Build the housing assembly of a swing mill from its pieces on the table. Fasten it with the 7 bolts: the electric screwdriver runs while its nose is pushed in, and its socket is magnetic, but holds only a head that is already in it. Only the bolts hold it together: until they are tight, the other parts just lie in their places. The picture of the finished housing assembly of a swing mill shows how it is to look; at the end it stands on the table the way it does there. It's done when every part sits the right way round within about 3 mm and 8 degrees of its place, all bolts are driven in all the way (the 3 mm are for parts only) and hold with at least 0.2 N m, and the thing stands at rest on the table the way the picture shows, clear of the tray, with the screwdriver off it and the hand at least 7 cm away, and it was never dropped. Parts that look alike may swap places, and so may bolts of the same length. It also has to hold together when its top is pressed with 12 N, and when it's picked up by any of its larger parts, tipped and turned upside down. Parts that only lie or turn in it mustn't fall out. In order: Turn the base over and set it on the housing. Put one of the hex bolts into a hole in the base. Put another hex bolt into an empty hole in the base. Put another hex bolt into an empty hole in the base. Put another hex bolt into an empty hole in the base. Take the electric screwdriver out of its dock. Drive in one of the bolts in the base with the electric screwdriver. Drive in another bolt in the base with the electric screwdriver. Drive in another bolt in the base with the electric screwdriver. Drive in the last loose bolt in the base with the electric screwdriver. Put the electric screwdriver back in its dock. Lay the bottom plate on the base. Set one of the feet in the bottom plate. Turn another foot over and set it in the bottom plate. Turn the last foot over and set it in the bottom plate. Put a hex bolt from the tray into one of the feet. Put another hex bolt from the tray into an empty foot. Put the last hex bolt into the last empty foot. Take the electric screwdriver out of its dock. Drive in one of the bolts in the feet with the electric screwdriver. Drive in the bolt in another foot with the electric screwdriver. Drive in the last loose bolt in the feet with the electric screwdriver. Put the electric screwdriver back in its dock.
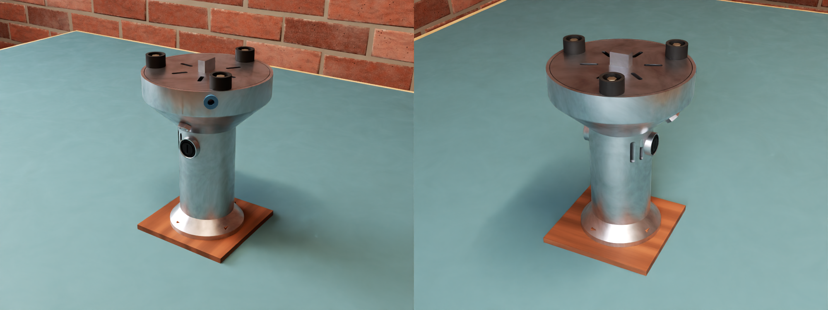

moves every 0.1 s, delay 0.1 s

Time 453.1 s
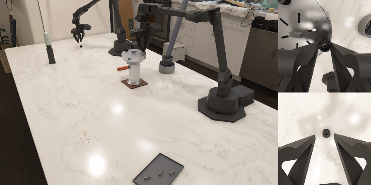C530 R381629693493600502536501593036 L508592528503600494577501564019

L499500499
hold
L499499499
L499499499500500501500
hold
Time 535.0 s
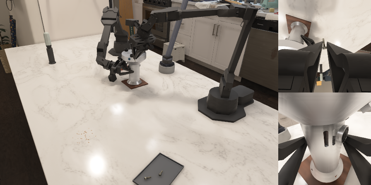C530 R499620524592516465464500407060 L496588492463591520436491424008

L480482576508515515500
L480485577508514513500
L480487577508514512500
L481491572506513509500
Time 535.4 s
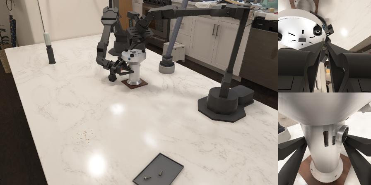C530 R499620524592516465464500407060 L491585512456584531428488432008

L484495563505511506500
L487499549503508504500
L490500533502505502500
L493499520501503502500
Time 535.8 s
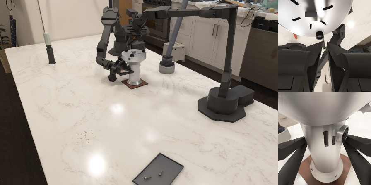C530 R499620524592516465464500407060 L486586529456581540421487440008

hold
hold
hold
hold
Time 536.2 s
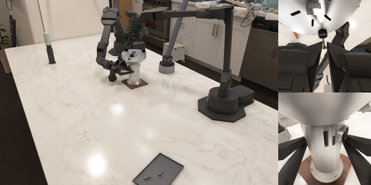C530 R499620524592516465464500407060 L485587532457581540420487441008

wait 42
L498495502
L499499502501500501500
L499503501
L500506501501499500500
L500506501
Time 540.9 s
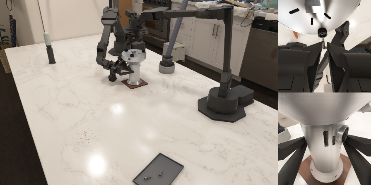C530 R499620524592516464464500407060 L485588533457581540420486441008

L499504501
L499502502
L499502502
L500501502501500500500
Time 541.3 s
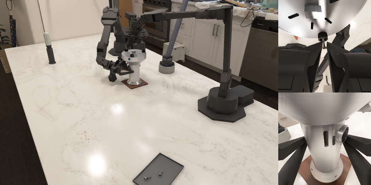C530 R499620524592516464464500407060 L485590533457581540421487441008

L500501502
L500500502
L499499502502500501500
L499499502502499501500
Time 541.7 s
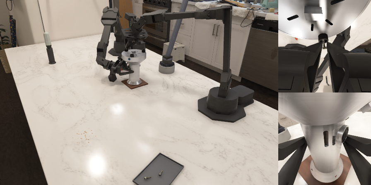C530 R499620524592516464464500407060 L485591533457581540421487441008

L498498501
L498498500
L499498499500500501500
L498497499
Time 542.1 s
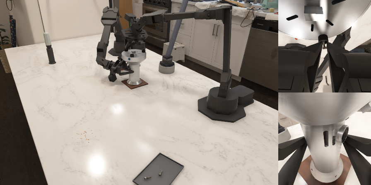C530 R499620524592516464464500407060 L485592533457581541421488440008

L498494499499500502500
L498493499
L499493499500501501500
L499493500
L500493501502500500500
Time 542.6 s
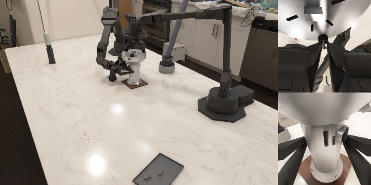C530 R499620524592516464464500407060 L485592533457581540420487441008

L500494501
L500496502502499500500
L499498501502499501500
L498498501
